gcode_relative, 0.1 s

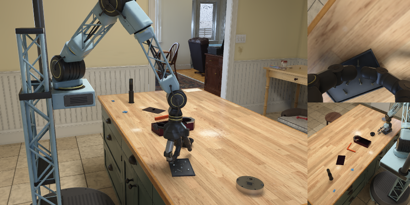R 455 -466 783, -4 -4 -100, 72 69 -5, 5, tips 0 -15 157, 30 124 157, 0 13 160, -30 125 157. Camera -14 -1526 1362, 32 91 -26, 94 -33 0

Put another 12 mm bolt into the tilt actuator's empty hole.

G91 G1 X0.1 Y0.0 Z0.0 A0.0 B0.0 C0.0 S4.9
